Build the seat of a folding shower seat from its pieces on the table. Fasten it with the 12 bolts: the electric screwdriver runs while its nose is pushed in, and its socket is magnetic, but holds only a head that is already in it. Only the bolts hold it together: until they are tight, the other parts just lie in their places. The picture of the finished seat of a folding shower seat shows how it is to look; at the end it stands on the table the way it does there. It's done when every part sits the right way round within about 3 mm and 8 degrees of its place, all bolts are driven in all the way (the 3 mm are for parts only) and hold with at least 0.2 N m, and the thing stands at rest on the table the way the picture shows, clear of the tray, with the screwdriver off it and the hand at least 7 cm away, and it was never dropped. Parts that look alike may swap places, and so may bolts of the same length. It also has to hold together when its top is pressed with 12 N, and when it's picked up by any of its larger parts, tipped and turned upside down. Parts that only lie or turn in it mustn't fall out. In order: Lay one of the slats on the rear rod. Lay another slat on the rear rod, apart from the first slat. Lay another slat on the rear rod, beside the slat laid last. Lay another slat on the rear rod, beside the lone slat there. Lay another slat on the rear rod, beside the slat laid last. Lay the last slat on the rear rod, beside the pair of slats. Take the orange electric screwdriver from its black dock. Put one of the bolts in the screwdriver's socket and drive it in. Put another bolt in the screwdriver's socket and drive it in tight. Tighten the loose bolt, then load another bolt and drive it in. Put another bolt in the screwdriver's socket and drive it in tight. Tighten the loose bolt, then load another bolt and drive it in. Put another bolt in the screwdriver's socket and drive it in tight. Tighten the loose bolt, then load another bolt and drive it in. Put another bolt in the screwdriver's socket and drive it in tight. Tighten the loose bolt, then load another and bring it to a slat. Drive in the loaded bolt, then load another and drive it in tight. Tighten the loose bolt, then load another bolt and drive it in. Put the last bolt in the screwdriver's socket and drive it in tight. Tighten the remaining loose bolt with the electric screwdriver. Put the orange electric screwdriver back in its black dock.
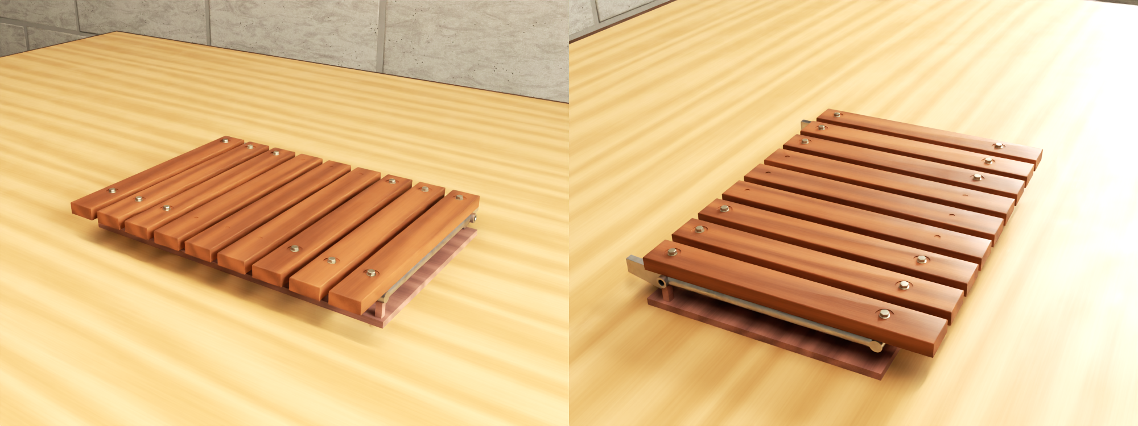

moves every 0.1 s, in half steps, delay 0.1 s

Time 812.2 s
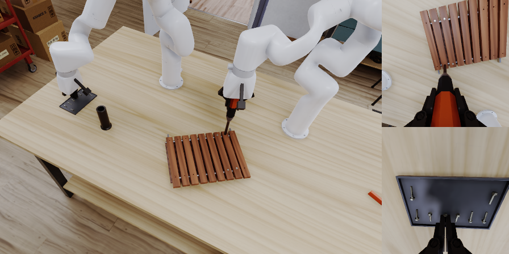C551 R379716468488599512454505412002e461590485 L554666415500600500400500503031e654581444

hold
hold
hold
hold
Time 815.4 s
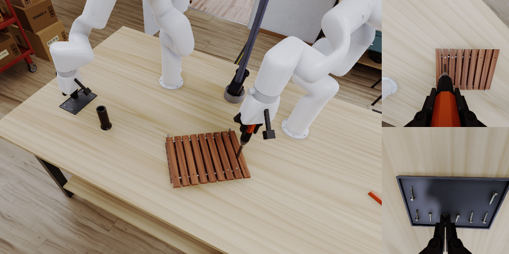C551 R379716468488599512454505412002e461589485 L561655375499600502402499479031e646580438

L502514488
L501508496
hold
hold
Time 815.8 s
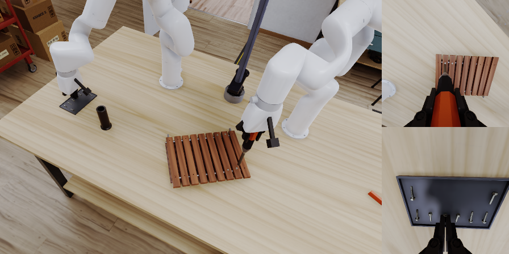C551 R379716468488599512454505412002e461589485 L562658372499600501403499478031e646580438

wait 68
L500500500
L500504500
L500508500
L500508500
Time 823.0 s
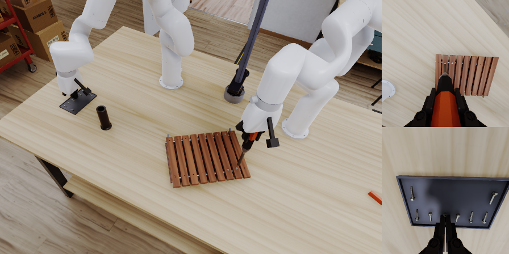C551 R379716468488599512454505412002e461589485 L562658373499600501403499478031e645580438

L498506500
L498506500
L500508500
L500508500
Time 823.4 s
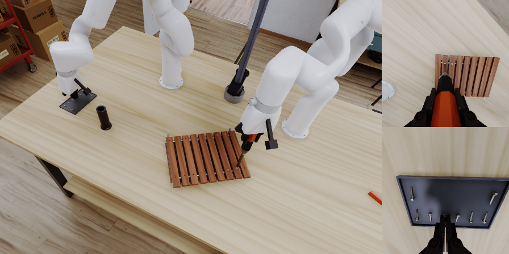C551 R379716468488599512454505412002e461589485 L562660372499600501403499478031e645580437

L500508500
L500508500
L500508500
L500508500
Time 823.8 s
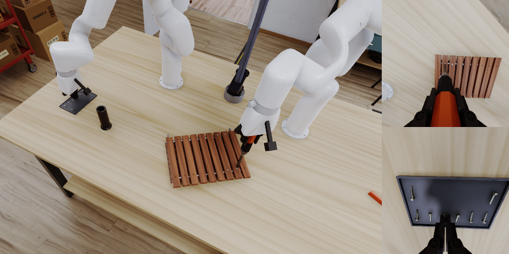C551 R379716468488599512454505412002e461589485 L562662372499600501403499478031e645580437

L500508500
L500508500
L500504500
hold
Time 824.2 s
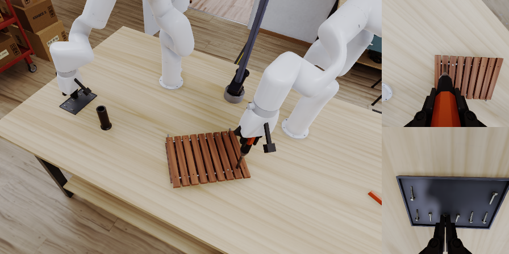C551 R379716468488599512454505412002e461589485 L562664372499600501403499478031e644580437

hold
hold
L500500500
hold
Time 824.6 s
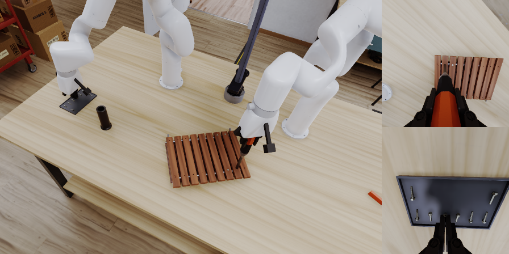C551 R379716468488599512454505412002e461589485 L562664372499600501403499478031e644580437

hold
hold
L500502500
L500506500
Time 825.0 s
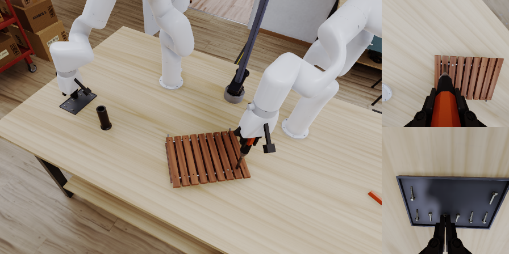C551 R379716468488599512454505412002e461589485 L562665373499600501403499478031e644580437

L500512500
L500514500
L500514502
hold
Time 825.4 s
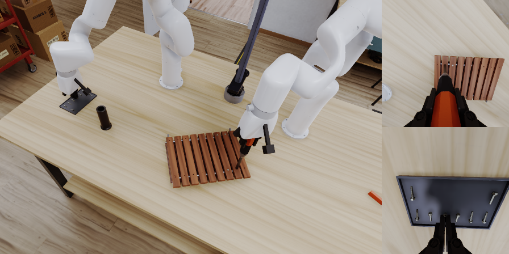C551 R379716468488599512454505412002e461589485 L561665372499600502403500478031e644580436

hold
L502510500
L502512500
hold
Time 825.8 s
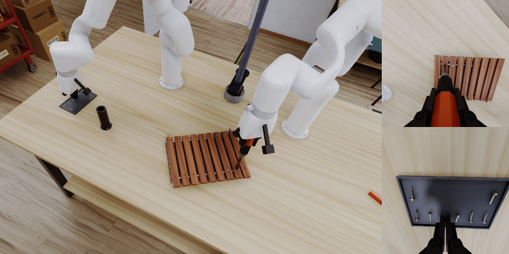C551 R379716468488599512454505412002e461589485 L561666372499600501403500478031e644580436

L502512502
hold
hold
L502512502
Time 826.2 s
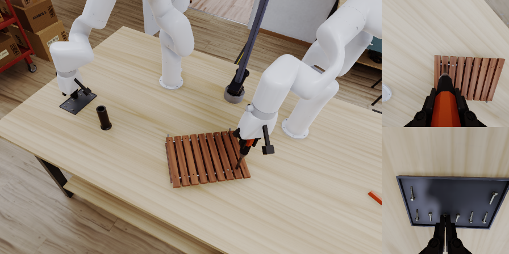C551 R379716468488599512454505412002e461589485 L561666372499600501403500478031e644580436

hold
hold
hold
L502512500
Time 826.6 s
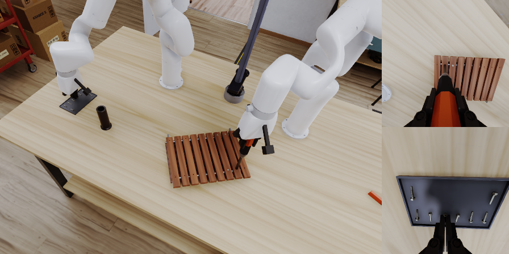C551 R379716468488599512454505412002e461589485 L561666372499600501403500478031e644580436

hold
L502512502
L502512502
hold
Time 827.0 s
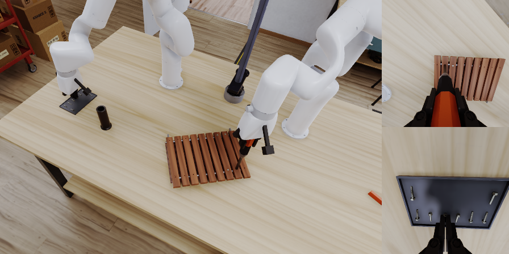C551 R379716468488599512454505412002e461589485 L561666372499600502403500477031e644580436

hold
hold
L502512502
hold
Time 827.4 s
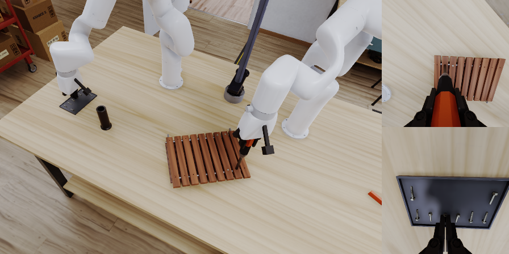C551 R379716468488599512454505412002e461589485 L561666372499600501403500478031e644580436

hold
L502512500
hold
L502512502
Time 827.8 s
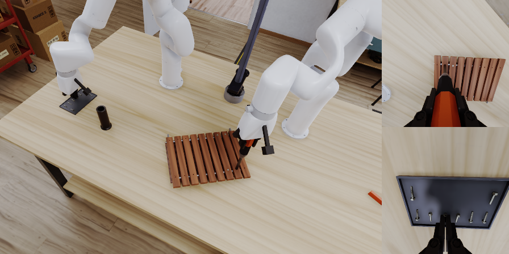C551 R379716468488599512454505412002e461589485 L561667372499600501403500477031e644580436

L502512502
hold
hold
hold
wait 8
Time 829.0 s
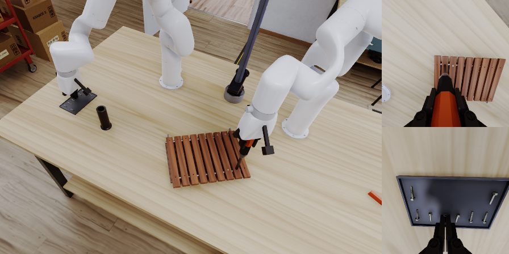C551 R379716468488599512454505412002e461589485 L561667372499600501403500478031e643580436

hold
hold
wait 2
R501492504 L502502502
R503470505 L502484502
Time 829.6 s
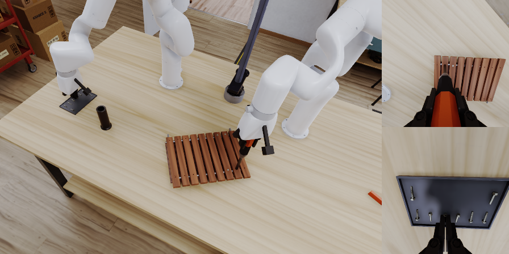C551 R379716469488599512454505412002e462589485 L561666372499600501403499477031e644580436

R510456502496500497500 L495476507
R527460498493500491500 L483474517500502500500
R559478502489502480500 L460472534502504500500
R585490500484502473500 L441478551500506500500
